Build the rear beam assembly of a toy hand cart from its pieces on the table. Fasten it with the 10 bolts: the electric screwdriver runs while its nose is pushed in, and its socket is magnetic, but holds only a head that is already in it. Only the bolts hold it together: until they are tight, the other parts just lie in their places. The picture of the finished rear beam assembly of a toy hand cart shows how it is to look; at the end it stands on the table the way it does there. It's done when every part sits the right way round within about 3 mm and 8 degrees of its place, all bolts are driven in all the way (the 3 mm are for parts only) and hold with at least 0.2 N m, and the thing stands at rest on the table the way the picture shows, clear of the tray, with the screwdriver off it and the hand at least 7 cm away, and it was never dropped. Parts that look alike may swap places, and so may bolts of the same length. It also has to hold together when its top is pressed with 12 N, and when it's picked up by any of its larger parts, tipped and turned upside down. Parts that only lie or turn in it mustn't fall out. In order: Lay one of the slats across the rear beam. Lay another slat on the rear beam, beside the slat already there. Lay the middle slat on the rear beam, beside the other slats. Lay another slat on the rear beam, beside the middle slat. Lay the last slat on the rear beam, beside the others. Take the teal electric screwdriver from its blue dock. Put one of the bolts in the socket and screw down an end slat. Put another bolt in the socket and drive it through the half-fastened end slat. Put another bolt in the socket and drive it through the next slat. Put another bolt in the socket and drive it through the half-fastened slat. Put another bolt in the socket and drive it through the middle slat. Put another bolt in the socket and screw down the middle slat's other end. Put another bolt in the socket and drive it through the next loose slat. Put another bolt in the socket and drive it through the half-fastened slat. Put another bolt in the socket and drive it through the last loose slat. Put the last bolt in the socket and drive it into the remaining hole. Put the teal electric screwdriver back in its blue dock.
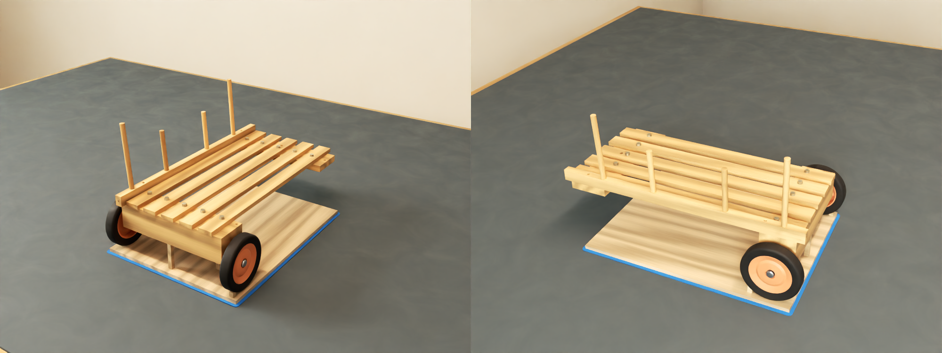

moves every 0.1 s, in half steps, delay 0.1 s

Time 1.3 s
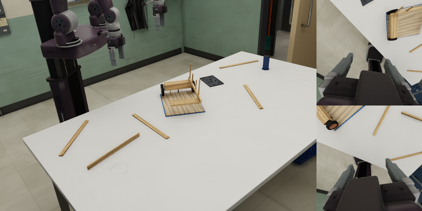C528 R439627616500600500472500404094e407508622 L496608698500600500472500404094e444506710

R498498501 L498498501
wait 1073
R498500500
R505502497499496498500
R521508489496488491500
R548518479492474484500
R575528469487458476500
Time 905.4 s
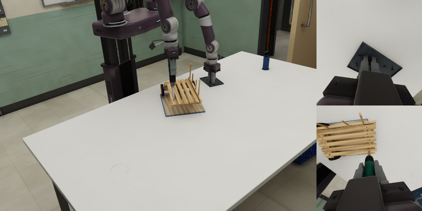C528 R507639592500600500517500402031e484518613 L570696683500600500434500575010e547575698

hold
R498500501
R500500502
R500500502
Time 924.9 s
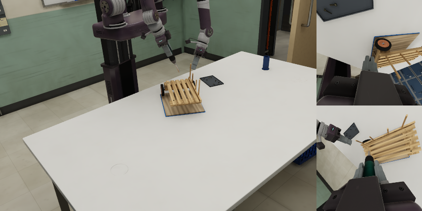C528 R506627634535590527495530405031e467510632 L540668676460586469500466406002e549551702

R496488585525512483500e488512526 L466474494520442536500
R501494572520510486500e505514515 L470476495520448536500
R505502557514506491500 L474478496519456531500
R507510539510504494500 L481484495515468524500
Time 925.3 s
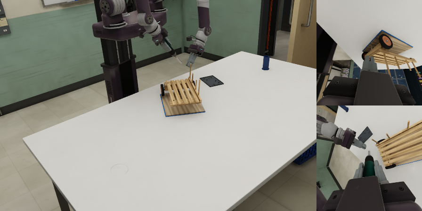C528 R506625653549579538492547412031e465512638 L533663675452579463549489414002e550549702

R509512523 L486488497508478516500
R505508512502500499500 L492494498504488509500
R502502507 L494496501
R501500504
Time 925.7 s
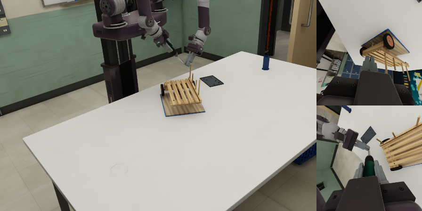C528 R508628657550577540491550414031e467515640 L531661674449576460562500421002e551548702

hold
hold
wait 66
L494496501
L489494502502502500500
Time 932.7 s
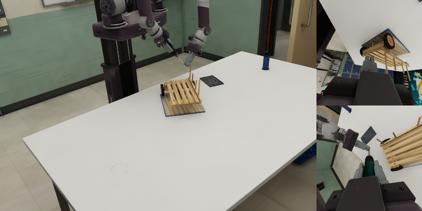C528 R509628658550577540492550414031e468516640 L531661674449576460562500421002e551548702

R496496501500500498500 L489494502502504500500
L494492499502504500500
R498498500 L495490497
L494490499
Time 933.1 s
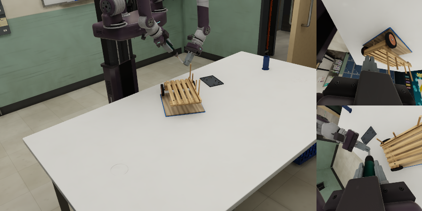C528 R509628658551577540492550414031e467516640 L529660674448577462560501420002e550547701

L494494499
R498496501 L496496499
L496496499
hold
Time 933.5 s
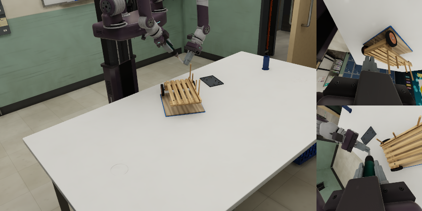C528 R509628657551577540492550414031e467516640 L529659673448577463560502420002e549546700

L496498501
L496496501
L496496499
L498496501
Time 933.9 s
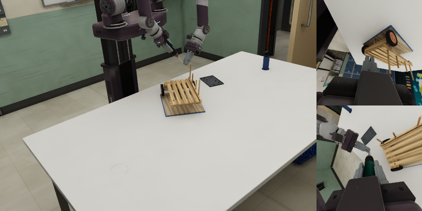C528 R509628657551577540492550414031e467516640 L528658673448577462560501420002e549546700

L498498501
hold
hold
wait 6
L498498500501504502500
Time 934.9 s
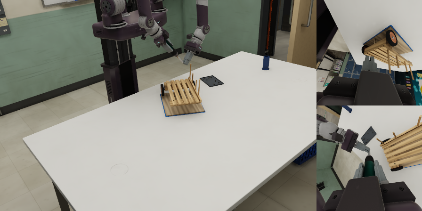C528 R509628657550577540492550414031e467516640 L528658673448577463560501420002e549546700

L496496501505508505500
L496496501507512506500
L494496499508512508500
L497498497
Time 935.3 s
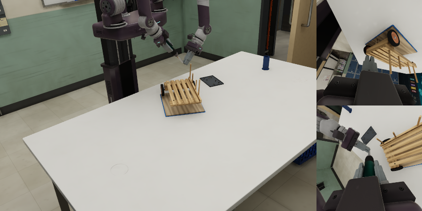C528 R509628657551577540492550414031e467516640 L528658673443576469555506416002e550546699

L496498499498498500500
L498496500491490494500
L498496501489486493500
L497496503491486494500
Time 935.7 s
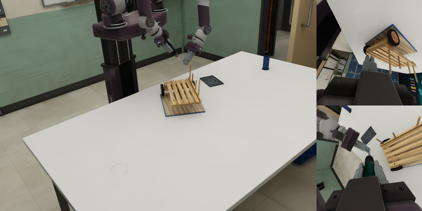C528 R509628657550577540492550414031e467516640 L528658673445576466557504418002e550546698

L497496503491488494500
L498498501491488494500
L498498500491488494500
L498498501493490494500
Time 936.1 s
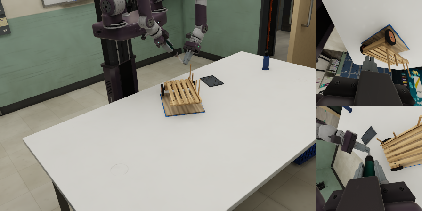C528 R509628657550576540492550414031e468516640 L528658673452576456564497424002e548545702

hold
hold
hold
hold
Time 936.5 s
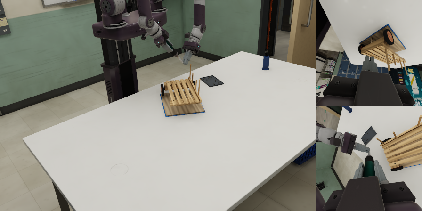C528 R509628658550576540492551414031e468516640 L528658673455576453567494426002e547545704

hold
hold
hold
hold
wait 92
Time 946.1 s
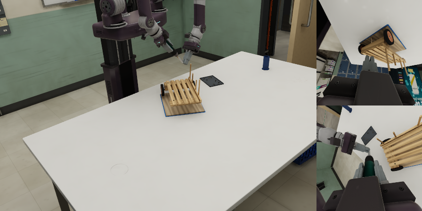C528 R509628658550576540492551414031e468516640 L528658673455576453567494426002e547545704

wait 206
L498498500500500500514
L498498500500500500508
hold
hold
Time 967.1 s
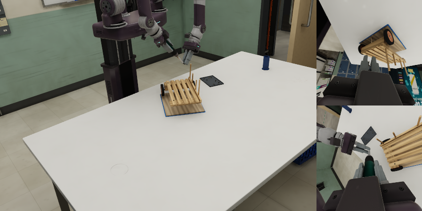C528 R509628657551577540492550414031e467516640 L528658673455576453567494426010e547545704

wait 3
R496494499
R493490496
R489486495500500502500
R487484495499500504500e501480496 L500500502
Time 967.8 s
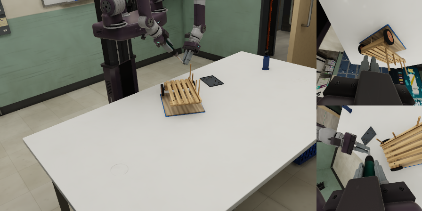C528 R508627657551577540492550414031e467515640 L528658673455576453567494426010e547545704

R488484491496498509500 L503502503499506496500
R488490491492498517500 L509506504496514489500
R491498494490498526500 L517510506493526480500
R495502497486498532500 L529512509489536471500
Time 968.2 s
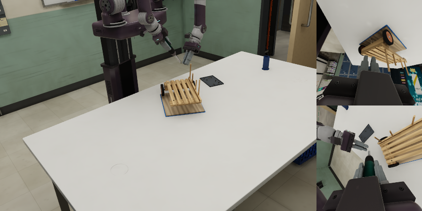C528 R506625655544581537489546412031e467510640 L529659673455577455563491423010e548545704

R497506495483496537500 L537518511486546464500
R497506495481496539500 L539522509485554461500
R499506494481496537500 L541522510487556460500
R499506494482498533500 L541522510488556462500
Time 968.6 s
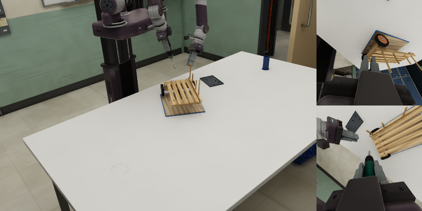C528 R505627654520594527481531407031e477505643 L536662675461583460531471409010e547546704

R501508494481498528500e557500518 L539520509491552467500
R504510493480498522500e538510523 L533518510493550470500
R509510490480498514500 L535518510493554468500
R511512488480500506500e519514523 L538522511493558468500
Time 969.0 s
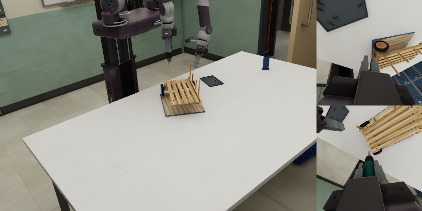C528 R506629652498599514478513403031e490504647 L545667677468589468486462409010e547548704

R511514490482500498500 L542524512495562468500
R512518493488500491500 L542526512497562468500
R507514496 L542526512499564471500
R500512498499500496500 L542526512500564473500
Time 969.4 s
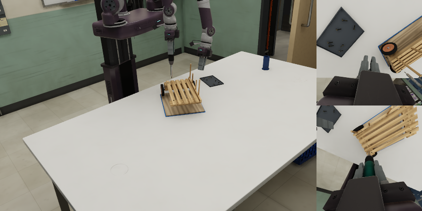C528 R509633650499600501478501402031e493507651 L553672679477594477440467427010e547552703

R498508500 L543528510500566473500
R498504501 L541528510502566476500
R498500501 L540530514506566477500
L540530514505566479500
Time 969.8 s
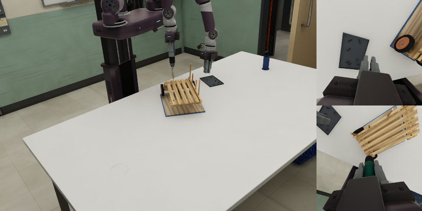C528 R510635650501600501478501402031e495509651 L563679682485598486408481465010e549558702

L540530512507566479500
L537528509509562481500
L531528507508552485500
L523526508507540489500
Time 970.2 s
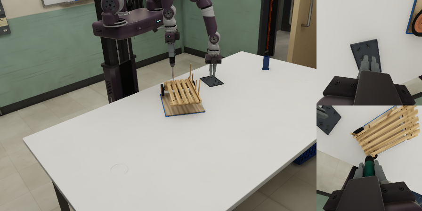C528 R510635650500600501478501402031e495509651 L572686684495600495401495512010e550564700

L515522508506524493500
L505518505503512495500
L501512502
L498508501
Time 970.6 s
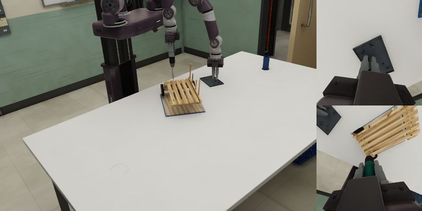C528 R509635650500600501478501402031e495509651 L576691685499600499405500532010e551570699

L498502500500500500500
hold
hold
hold
